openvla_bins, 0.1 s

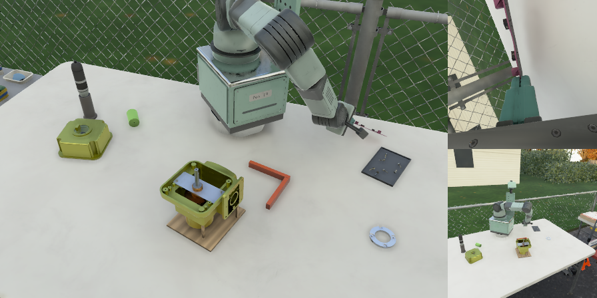R 410 -91 1280, 53 3 85, -37 91 20, 1. Camera 810, 0 -76 -65

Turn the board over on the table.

127 128 129 128 128 128 8
